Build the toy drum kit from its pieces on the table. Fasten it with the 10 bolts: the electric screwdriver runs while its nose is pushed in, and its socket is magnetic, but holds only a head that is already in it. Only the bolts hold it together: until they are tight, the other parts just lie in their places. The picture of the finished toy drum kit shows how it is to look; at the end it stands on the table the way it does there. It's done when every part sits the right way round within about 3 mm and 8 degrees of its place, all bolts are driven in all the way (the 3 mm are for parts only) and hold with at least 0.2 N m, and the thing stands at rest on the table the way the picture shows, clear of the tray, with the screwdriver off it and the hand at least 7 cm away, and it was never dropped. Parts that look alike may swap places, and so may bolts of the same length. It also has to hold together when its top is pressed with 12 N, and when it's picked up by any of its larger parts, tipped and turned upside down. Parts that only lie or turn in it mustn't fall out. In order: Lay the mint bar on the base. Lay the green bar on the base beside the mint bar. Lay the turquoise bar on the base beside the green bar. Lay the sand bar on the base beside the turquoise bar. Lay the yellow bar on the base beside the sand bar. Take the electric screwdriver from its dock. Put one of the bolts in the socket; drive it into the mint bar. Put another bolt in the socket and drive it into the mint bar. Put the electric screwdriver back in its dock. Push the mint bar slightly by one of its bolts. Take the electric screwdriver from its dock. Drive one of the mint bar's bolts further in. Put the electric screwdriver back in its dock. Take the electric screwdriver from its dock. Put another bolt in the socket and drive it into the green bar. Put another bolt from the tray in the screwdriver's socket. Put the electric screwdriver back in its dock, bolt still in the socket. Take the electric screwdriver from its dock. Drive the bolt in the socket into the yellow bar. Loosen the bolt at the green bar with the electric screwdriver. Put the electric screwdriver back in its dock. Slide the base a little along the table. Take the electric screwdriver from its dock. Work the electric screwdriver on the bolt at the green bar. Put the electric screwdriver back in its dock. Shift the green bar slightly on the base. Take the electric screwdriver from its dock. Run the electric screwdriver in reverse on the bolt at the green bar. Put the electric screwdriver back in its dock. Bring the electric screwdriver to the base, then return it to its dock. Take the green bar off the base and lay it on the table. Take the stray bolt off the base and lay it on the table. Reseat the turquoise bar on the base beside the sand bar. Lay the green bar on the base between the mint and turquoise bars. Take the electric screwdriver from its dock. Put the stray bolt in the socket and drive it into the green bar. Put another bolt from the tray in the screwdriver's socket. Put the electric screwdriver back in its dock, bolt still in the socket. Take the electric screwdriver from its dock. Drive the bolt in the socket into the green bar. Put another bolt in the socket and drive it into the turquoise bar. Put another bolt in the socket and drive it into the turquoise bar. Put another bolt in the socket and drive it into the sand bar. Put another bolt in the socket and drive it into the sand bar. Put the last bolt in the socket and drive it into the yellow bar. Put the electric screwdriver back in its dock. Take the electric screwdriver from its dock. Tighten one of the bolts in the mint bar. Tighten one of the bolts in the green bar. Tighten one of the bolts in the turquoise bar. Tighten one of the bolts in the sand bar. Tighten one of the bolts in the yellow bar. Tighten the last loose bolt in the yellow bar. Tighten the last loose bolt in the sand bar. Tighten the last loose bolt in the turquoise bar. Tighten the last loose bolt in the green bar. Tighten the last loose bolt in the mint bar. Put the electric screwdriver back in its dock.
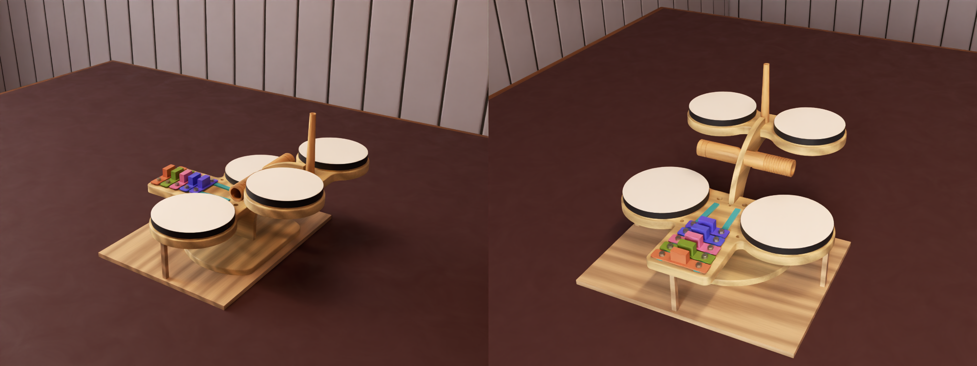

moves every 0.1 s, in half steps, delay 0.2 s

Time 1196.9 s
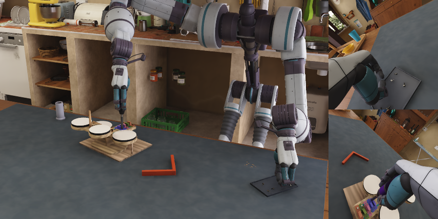C521 R453648644499600502489502401025t521535653i533579654m509581654e445542771 L605689550497600497496503600000t524455633i527428635m508446593e658689665

hold
R501500497
R502500496
R503498498
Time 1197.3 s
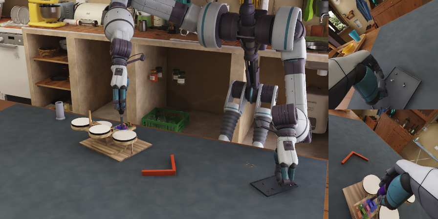C521 R452648644499600502489502401025t521535653i533579654m509581654e445542770 L605689550497600497496503600000t524455633i527428635m508446593e658689665

R504500500
hold
R504500502
R502500503
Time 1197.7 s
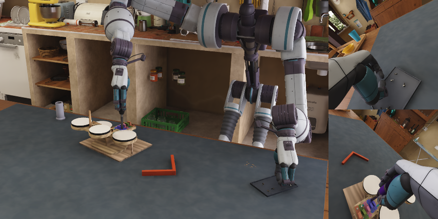C521 R453648643499600502489502401025t521535653i533579654m509581654e445541770 L605689550497600497496503600000t524455633i527428635m508446593e658689665

R498498504t502523493
hold
R497500499
hold
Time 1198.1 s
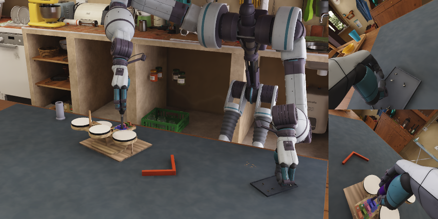C521 R453648644499600502489502401025t521535653i533579654m509581654e445542771 L605689550497600497496503600000t524455633i527428635m508446593e658689665

R500500500
hold
hold
hold
Ri499489496
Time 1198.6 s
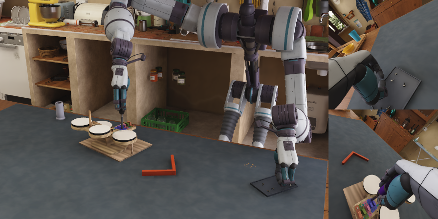C521 R453648644499600502489502401025t521535653i533579654m509581654e445542771 L605689550497600497496503600000t524455633i527428635m508446593e658689665

hold
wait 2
Rt502524493m500488495
hold
hold
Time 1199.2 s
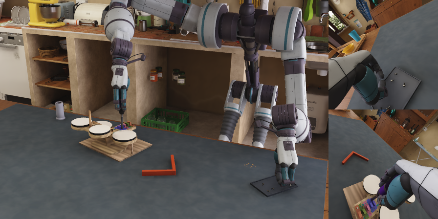C521 R453648644499600502489502401025t521535653i534578654m509581654e445542771 L605689550497600497496503600000t524455633i527428635m508446593e658689665

hold
hold
hold
Rt502525492
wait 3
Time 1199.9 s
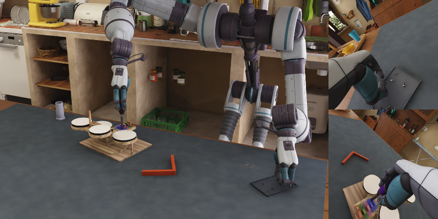C521 R453648644499600502489502401025t521535653i534579654m509581654e445542770 L605689550497600497496503600000t524455633i527428635m508446593e658689665

hold
hold
Rm499487495
hold
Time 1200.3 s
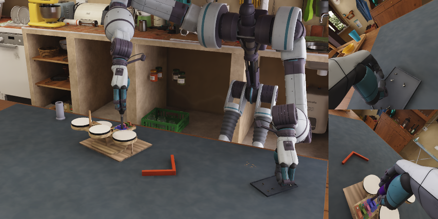C521 R453648644499600502489502401025t521535653i534579654m509581654e445542770 L605689550497600497496503600000t524455633i527428635m508446593e658689665

hold
hold
hold
Ri498489496
hold
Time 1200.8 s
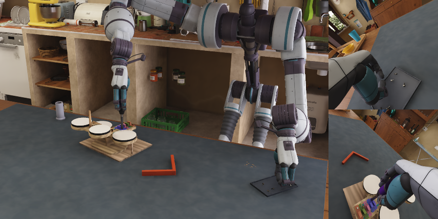C521 R453648644499600502489502401025t521535653i534579654m508581654e445542770 L605689550497600497496503600000t524455633i527428635m508446593e658689665

hold
Rt502526492i498488497
hold
R500502500
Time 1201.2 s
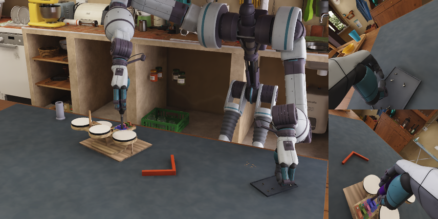C521 R453648644499600502489502401025t521535653i534579654m508581654e445542770 L605689550497600497496503600000t524455633i527428635m508446593e658689665

R500506500
R500510500t502525492
R500512500i498489496
Rt502524493
Rm500488496
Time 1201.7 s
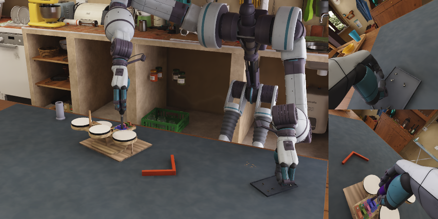C521 R453649644499600502489502401025t521535653i534578654m508581654e445542770 L605689550497600497496503600000t524455633i527428635m508446593e658689665

R500508500
Rt502525492m500488495
hold
R498508501
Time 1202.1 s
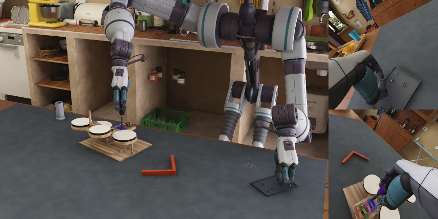C521 R453649644499600502489502401025t521535653i534578654m509581654e445542770 L605689550497600497496503600000t524455633i527428635m508446593e658689665

Rt502526492m500487495
Ri498488497
R498506501
R498502501
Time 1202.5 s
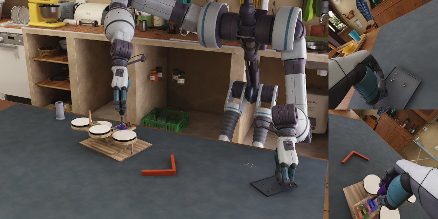C521 R453649644499600502489502401025t521535653i534578654m509581653e445542770 L605689550497600497496503600000t524455633i527428635m508446593e658689665

R498500501
R500500500t502525492i497489496m500488495
R500498500
Rt502524493
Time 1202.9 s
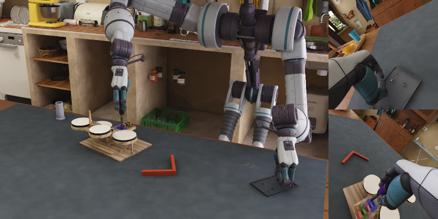C521 R453649644499600502489502401025t521535653i534578654m509581654e445542770 L605689550497600497496503600000t524455633i527428635m508446593e658690665

R500496500
R500494500t503525492
R500492500
R502490499t502525492
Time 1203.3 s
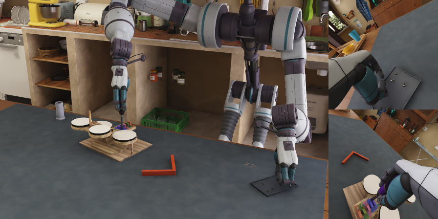C521 R453649644499600502489502401025t522535653i533579654m509581654e445542770 L605689550497600497496503600000t524455633i527428635m508446593e658690665

R502490499
hold
hold
hold
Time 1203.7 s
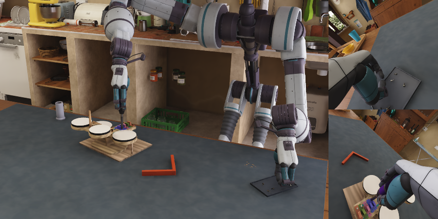C521 R453647644499600502489502401025t522535653i533579654m509581654e445541770 L605688550497600497496503600000t524455633i527428635m508446593e658689665

hold
hold
hold
hold
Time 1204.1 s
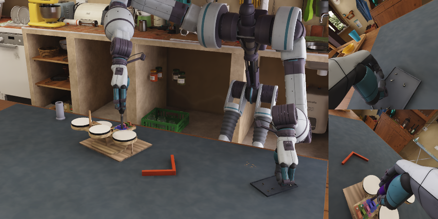C521 R453648644499600502489502401025t522535653i533579654m509581654e445541770 L605689550497600497496503600000t524455633i527428635m508446593e658689665

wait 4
Rt501525492
hold
hold
hold
Re494522509
Re487544520
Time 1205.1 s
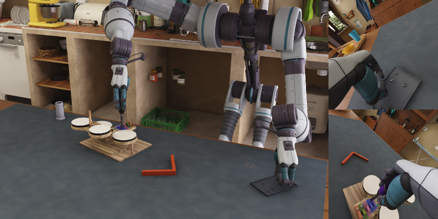C521 R453648644499600502489502401025t522535653i533579654m509581654e445541770 L605689550497600497496503600000t524455633i527428635m508446593e658689665

Re486554523
Re488552522
Re490550518
Re492546517
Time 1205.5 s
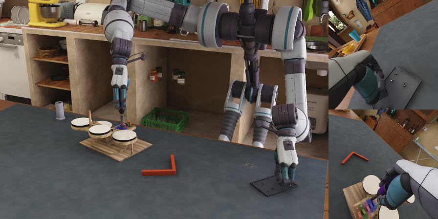C521 R453648644499600502489502401025t522535653i533579654m509581654e442551775 L605689550497600497496503600000t524455633i527428635m508446593e658689665

Re492544514
Re494540513
Re495536510
Re496538509 Le499506498
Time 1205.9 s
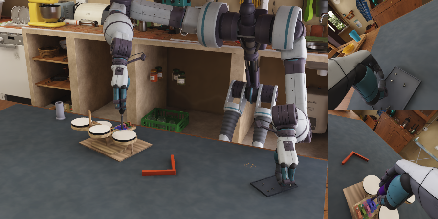C521 R453647643499600502489502401025t522535653i533579654m509581654e441560777 L605688550497600497496503600000t524455633i527428635m508446593e658689665

Re498532508
Re498534508
Re498530508 Le500494500
Re499526506
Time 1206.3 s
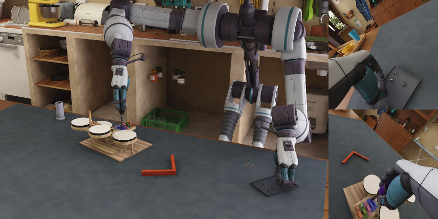C521 R453647643499600502489502401025t522535653i533579654m509581654e440567779 L605689550497600497496503600000t524455633i527428635m508446593e658690664

Re498524504 Le499496503
Re499530506
Re499522506 Le501488502
Re499528503
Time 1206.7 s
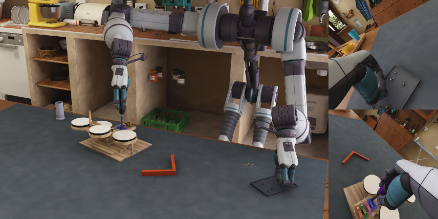C521 R453647643499600502489502401025t522535653i533579654m509581654e440572780 L605688550497600497496503600000t524455633i527428635m508446593e658690664

Re499520503 Le501492502
Re499524503
Re499520503 Le498496501
Re499524503
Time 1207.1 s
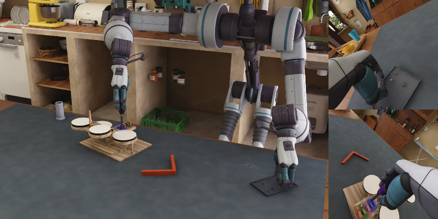C521 R453647643499600502489502401025t522535653i533579654m509581654e440577781 L605688550496600497496503600000t524455633i527428635m508446593e658690664

Re501520502 Le501494502
hold
hold
hold
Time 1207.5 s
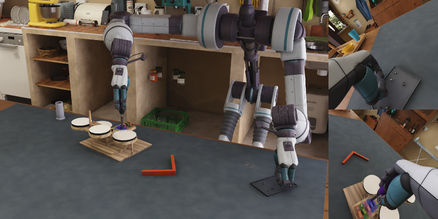C521 R453647643499600502489502401025t522535653i533579654m509581654e440581782 L605688550497600497496503600000t524455633i527428635m508446593e658689664

hold
hold
hold
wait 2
R500494500
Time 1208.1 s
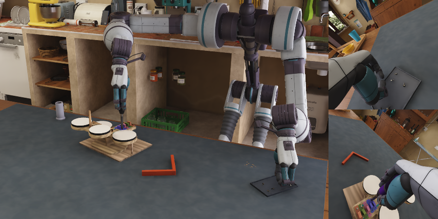C521 R453648643499600502489502401025t522535653i533579654m509581654e440582782 L605689550497600497496503600000t524455633i527428635m508446593e658689665

R500490500
R500482500
R500474500i499489496
R500474500i499489497m499488496e500486500
R501480497
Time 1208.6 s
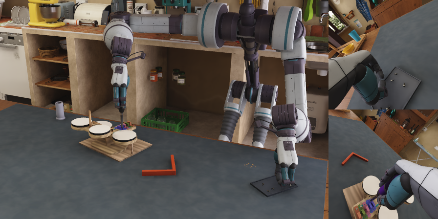C521 R453645643499600502489502401025t522535653i533579654m509581654e440581782 L605689550497600497496503600000t524455633i527428635m508446593e658689665

R501488497
hold
hold
Rt501524493i498490497
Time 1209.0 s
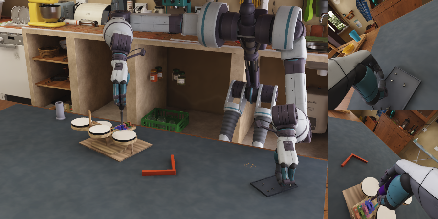C521 R453642643499600502489502401025t522535653i534579654m509581654e440579781 L605689550497600497496503600000t524455633i527428635m508446593e658689665

Rt501523493
hold
hold
hold
hold
Rm500489496
hold
hold
hold
hold
hold
hold
Rt501522494
hold
hold
Rt501522493
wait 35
Re501514502
Le499502498
hold
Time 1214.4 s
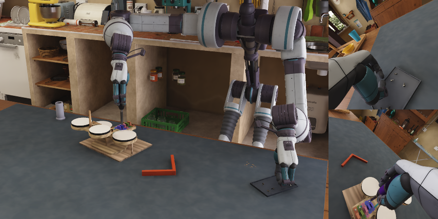C521 R453642643499600502489502401025t522535653i534579654m509581654e440580781 L605689550497600497496503600000t524455633i527428635m508446593e658689665

Re501512502
R500492500
hold
hold
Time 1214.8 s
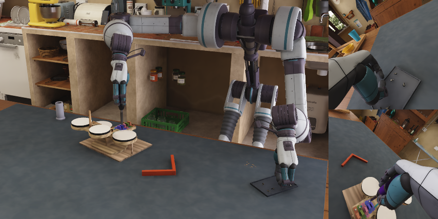C521 R453642643499600502489502401025t522535653i534579654m509581654e440583782 L605688550497600497496503600000t524455633i527428635m508446593e658688665

hold
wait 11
R502498503
R509498511500504500500
R520496521500510500500
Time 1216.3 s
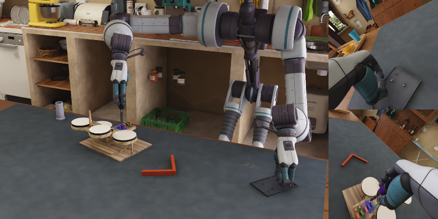C521 R453642644499600502489502401025t522535653i534579654m509581654e440583782 L605689550497600497496503600000t524455633i527428635m508446593e658689665

R530494529497520499500
R537494533497528499500e504484526
R532496529500538500500
R522498520500546500500e499480494
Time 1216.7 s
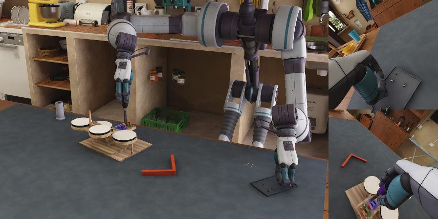C521 R458642649500600501476501403025t522535653i534579654m509581654e441581787 L605689550497600497496503600000t524455633i527428635m508446593e658689665

R511500507502552499500e495474477
R503498501500556500500e494470459 Le499502498
R501498497500556500500m500488495
R500498500503556501500
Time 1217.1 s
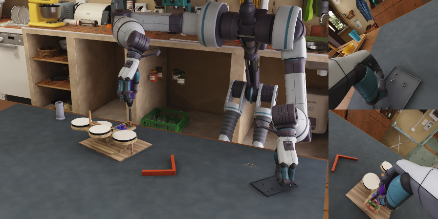C521 R461642651501600500444501417025t522535653i534579654m509581654e440577784 L605688550497600497496503600000t524455633i527428635m508446593e658688665

R501490497501556502500
R501498497503556501500
R501500497503552501500
R499498498504544502500
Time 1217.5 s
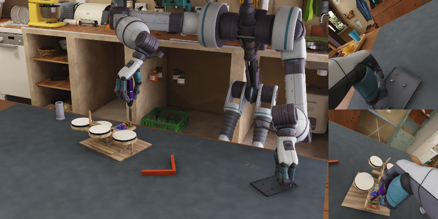C521 R461642651502600500415501447025t522535653i534579654m509581654e439574773 L605689550497600497496503600000t524455633i527428635m508446593e658689665

R500498500504532502500
R500500500503520501500e500486469
hold
R500498500
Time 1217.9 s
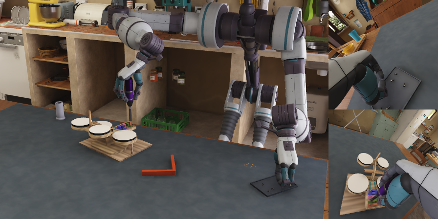C521 R461642651502600500405502469025t522535653i534579654m509581654e438571764 L605689550497600497496503600000t524455633i527428635m508446593e658689665

R500498500501500502500
hold
hold
hold
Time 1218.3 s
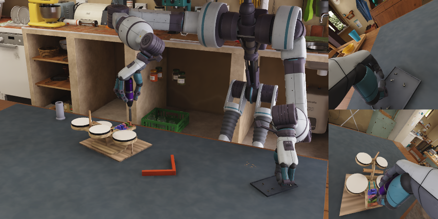C521 R461642651501600501405501470025t522535653i534579654m509581654e438570763 L605689550497600497496503600000t524455633i527428635m508446593e658689665

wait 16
Rt502522494m499488495
hold
hold
hold
hold
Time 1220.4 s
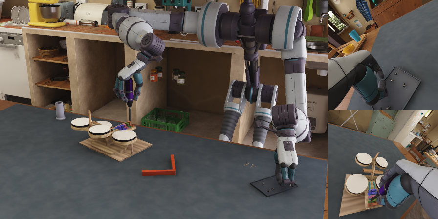C521 R461642651501600501405501470025t522535653i534579654m509581654e438570763 L605689550497600497496503600000t524455633i527428635m508446593e658689665

hold
Rt501522494
hold
hold
hold
Rt501521494
Rm500489496
hold
hold
Ri498491497
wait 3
Ri498490497
hold
